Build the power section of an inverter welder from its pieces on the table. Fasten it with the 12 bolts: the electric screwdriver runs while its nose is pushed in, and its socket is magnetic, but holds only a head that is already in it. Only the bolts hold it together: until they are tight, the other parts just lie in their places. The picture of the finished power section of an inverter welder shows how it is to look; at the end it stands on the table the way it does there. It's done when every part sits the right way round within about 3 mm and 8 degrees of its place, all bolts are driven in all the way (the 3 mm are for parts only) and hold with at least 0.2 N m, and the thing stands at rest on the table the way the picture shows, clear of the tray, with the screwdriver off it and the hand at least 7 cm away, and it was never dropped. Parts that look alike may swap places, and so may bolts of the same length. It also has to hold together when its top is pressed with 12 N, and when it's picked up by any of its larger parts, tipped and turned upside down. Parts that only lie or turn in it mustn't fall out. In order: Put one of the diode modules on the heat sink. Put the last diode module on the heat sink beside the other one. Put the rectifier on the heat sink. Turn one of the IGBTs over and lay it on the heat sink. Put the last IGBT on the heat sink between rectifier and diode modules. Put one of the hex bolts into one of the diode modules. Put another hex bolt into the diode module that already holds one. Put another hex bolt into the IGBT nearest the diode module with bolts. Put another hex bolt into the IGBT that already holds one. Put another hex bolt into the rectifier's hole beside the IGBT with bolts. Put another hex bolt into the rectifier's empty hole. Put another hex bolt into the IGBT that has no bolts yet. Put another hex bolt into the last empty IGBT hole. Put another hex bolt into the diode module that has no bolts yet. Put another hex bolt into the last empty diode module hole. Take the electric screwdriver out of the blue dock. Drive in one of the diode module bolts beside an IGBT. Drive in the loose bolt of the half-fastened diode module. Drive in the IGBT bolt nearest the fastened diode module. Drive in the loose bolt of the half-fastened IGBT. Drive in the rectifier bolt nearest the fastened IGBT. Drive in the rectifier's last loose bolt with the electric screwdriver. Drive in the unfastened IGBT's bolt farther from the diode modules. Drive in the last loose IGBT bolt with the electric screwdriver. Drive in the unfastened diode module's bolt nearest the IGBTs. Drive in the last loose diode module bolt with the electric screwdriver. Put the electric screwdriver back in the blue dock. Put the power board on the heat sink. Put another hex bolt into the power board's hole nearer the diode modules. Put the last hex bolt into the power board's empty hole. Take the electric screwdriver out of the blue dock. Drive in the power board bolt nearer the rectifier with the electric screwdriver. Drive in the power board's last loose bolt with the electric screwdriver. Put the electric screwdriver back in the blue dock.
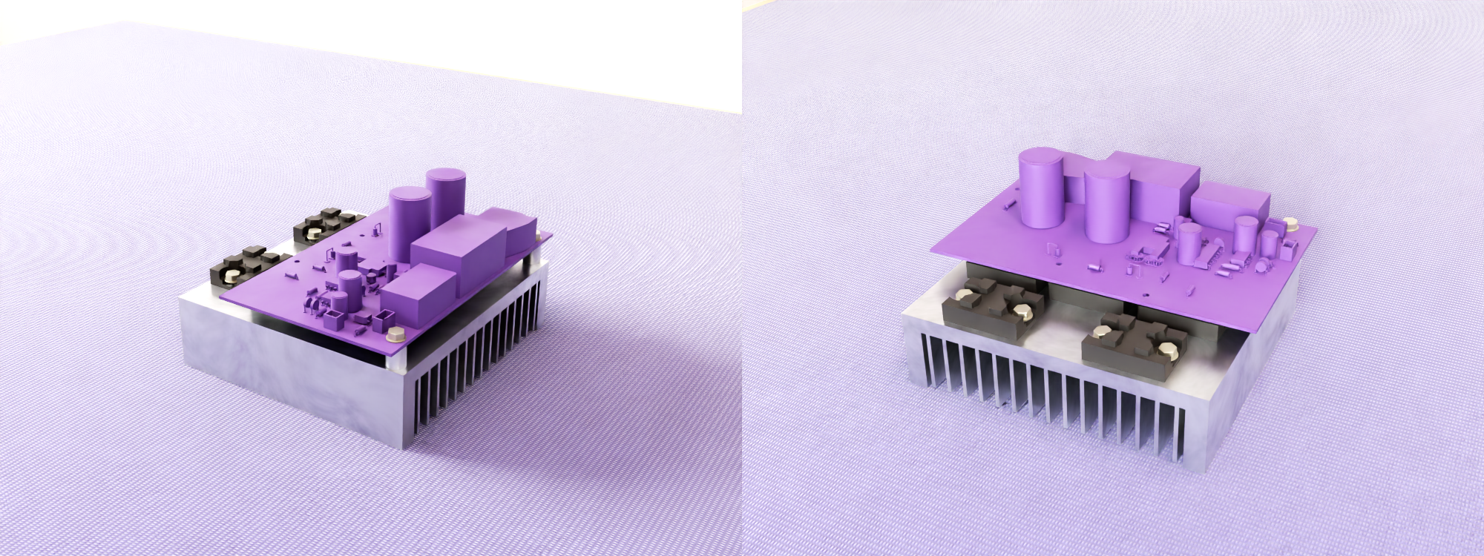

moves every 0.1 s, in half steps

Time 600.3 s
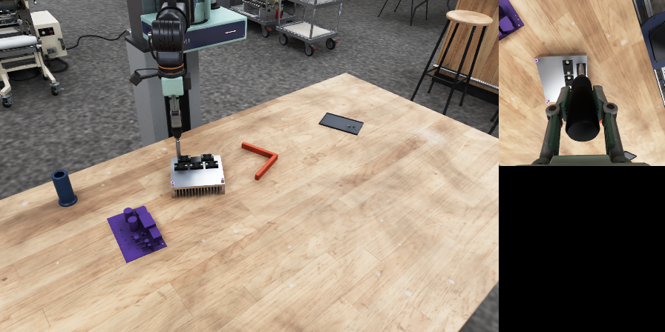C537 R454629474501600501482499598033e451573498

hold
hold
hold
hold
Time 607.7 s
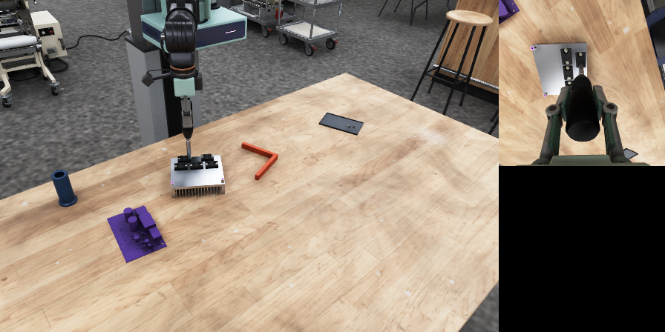C537 R461630475501600501481499598033e457573499

R502508499
hold
hold
hold
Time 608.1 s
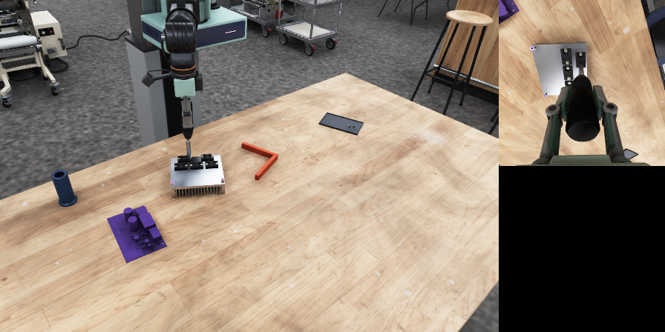C537 R461631475501600501481499598033e457574499

hold
R500506500
hold
R500508500
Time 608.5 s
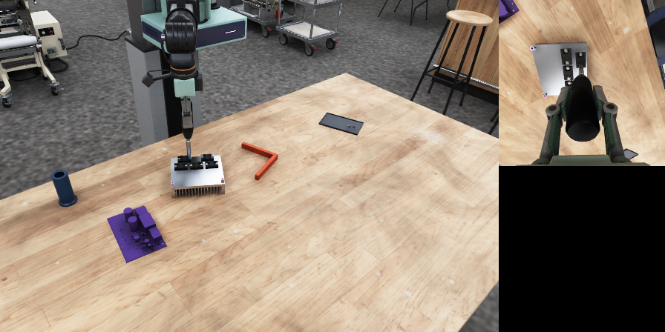C537 R461631475501600501481499598033e457574499

hold
hold
hold
hold
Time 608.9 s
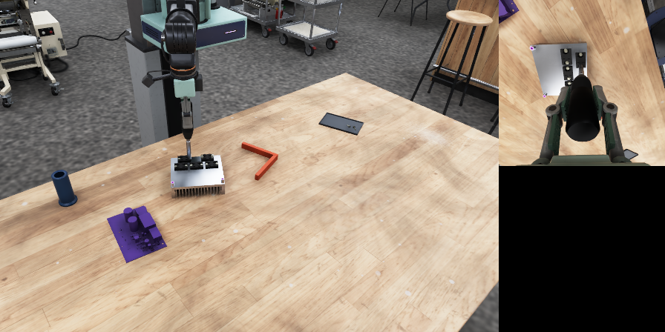C537 R461631475501600501481499598033e457574499

R500508500
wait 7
R502508499
hold
hold
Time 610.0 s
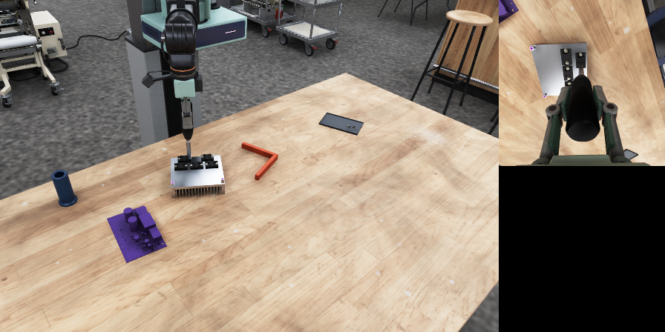C537 R461631475501600501481499598033e457574499

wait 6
R500506500
R500496500
R502484499
R504470500
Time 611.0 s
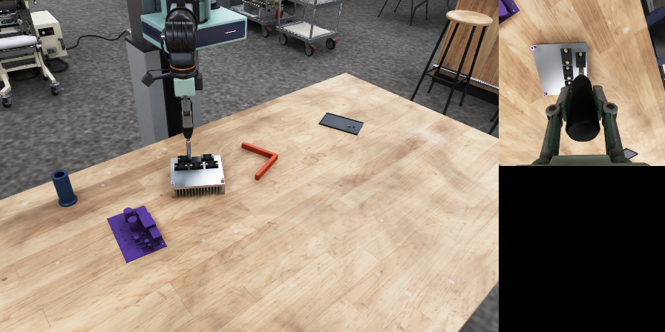C537 R461630475501600501481499598033e457573499

R512462500
R530462504
R546474508
R551490508
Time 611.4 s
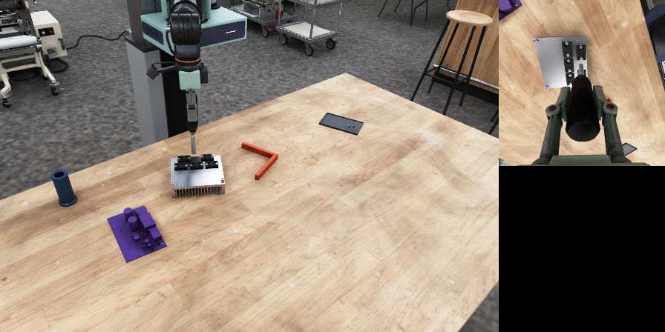C537 R466625476501600501482499598033e460569500

R544498509
R529500507
hold
hold
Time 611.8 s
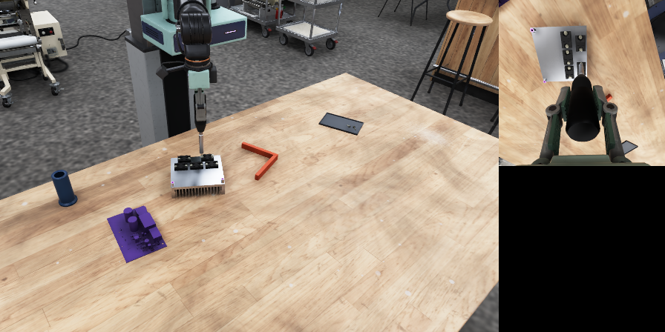C537 R471625477501600501481499598033e465569501

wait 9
R501500502
R503506501
R503512501
R503520501
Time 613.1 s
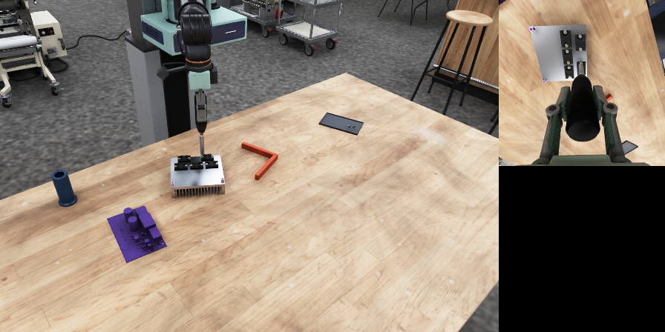C537 R471626477501600501481499598033e465570501

R500524500
R500522500
R500518500
hold
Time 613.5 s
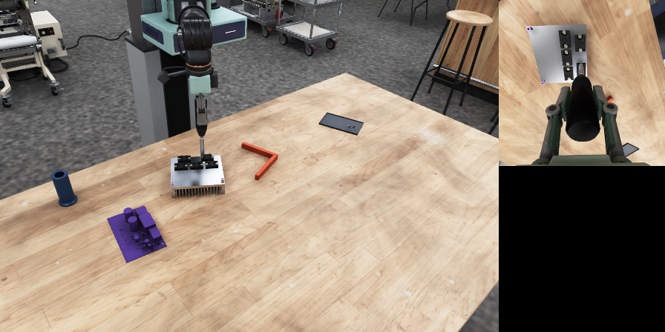C537 R471629477501600501481499598033e466572501

R502510499
R502506499
hold
R500506500
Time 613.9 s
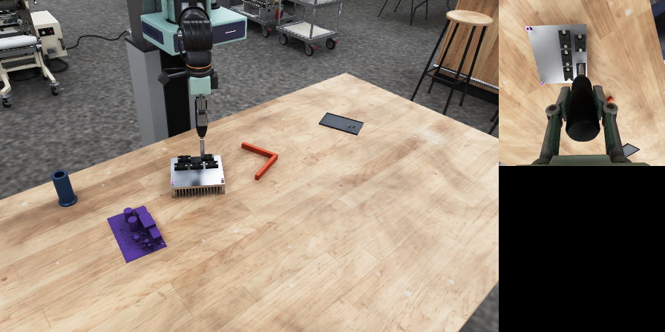C537 R471630477501600501481499598033e466573501

hold
R500508500
hold
hold
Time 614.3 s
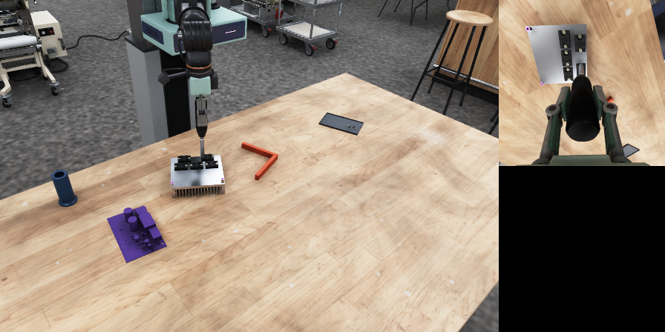C537 R471630477501600501481499598033e466573501

R500508500
hold
hold
hold
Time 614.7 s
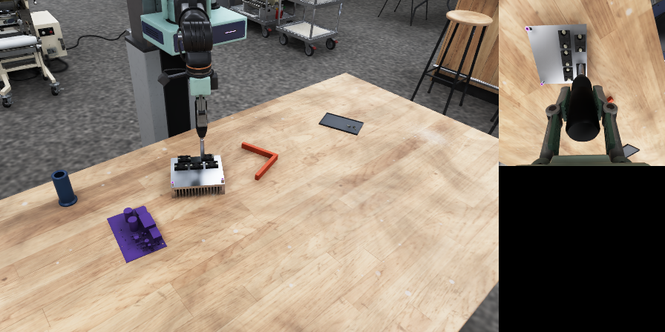C537 R471630477501600501481499598033e465573501

hold
R502508499
hold
hold
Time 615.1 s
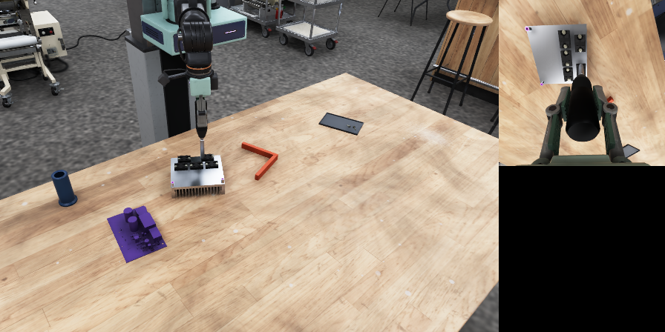C537 R471630477501600501481499598033e466574501

hold
hold
R500508500
hold
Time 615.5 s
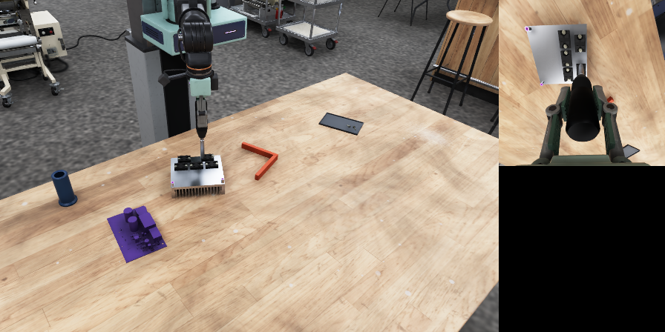C537 R471631477501600501481499598033e466574501

hold
hold
hold
R500508500
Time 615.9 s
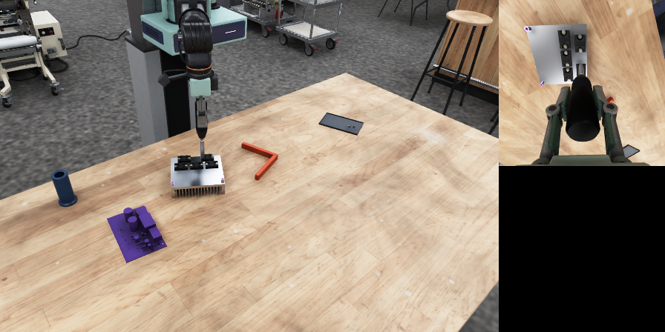C537 R471631477501600501481499598033e466574501

hold
hold
hold
hold
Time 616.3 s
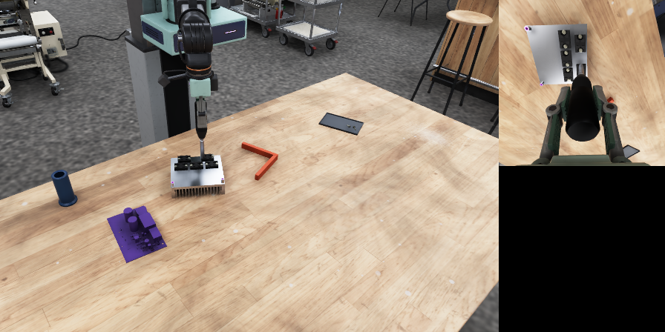C537 R471631477501600501481500598033e465574501

R500508500
hold
hold
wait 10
R500498500
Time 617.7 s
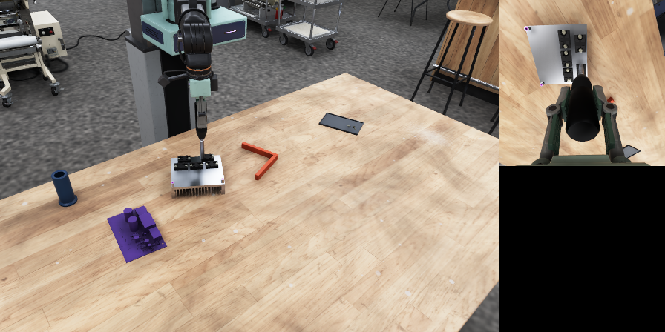C537 R471631477501600501481500598033e465574501

R499486503
R501472502
R507462501
R523462503
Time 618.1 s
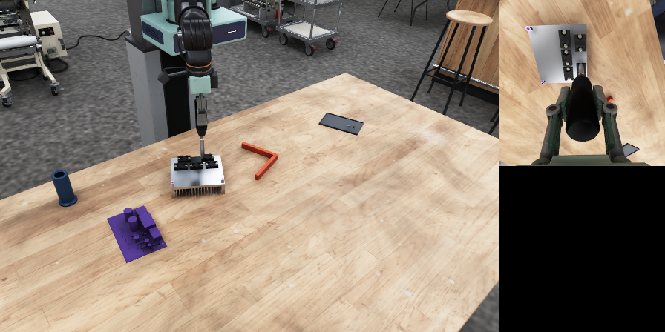C537 R471628477501600501481499598033e466572501

R537474504
R541488507
R535496505
R523500503
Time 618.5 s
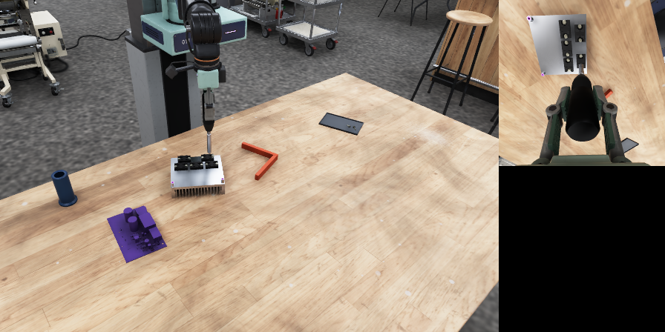C537 R477625478501600501481499598033e470569502

R513500502
hold
hold
hold
